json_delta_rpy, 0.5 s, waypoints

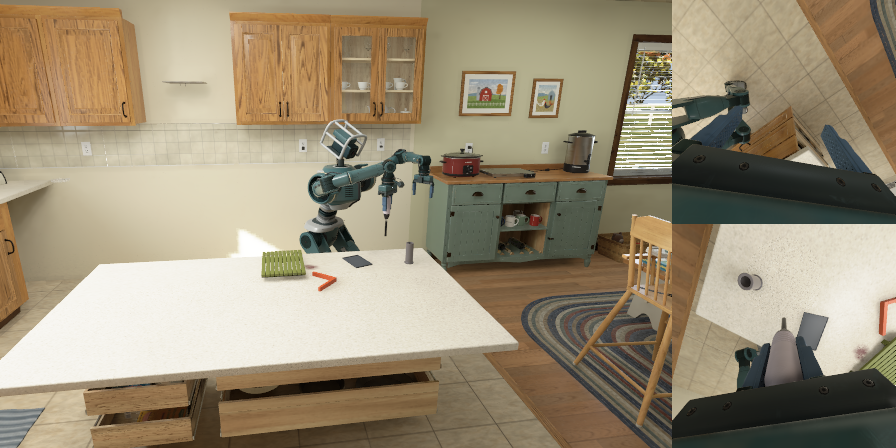R 493 -268 1051, -1 0 -100, -3 -100 0, 33. L 427 310 1007, -1 0 -100, 99 -14 0, 110. Base. Camera 1452 -2061 1568, -55 78 -29, 82 58 0

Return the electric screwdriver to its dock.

{"right": {"position": {"x": 96.6, "y": 63.7, "z": -7.2}, "rotation": {"roll": -0.2, "pitch": -0.7, "yaw": -2.9}, "grip": 0.01}, "left": {"position": {"x": -0.1, "y": 0.0, "z": 0.1}}, "base": {"forward": -0.2, "left": -0.1, "turn_left": 0.0}}
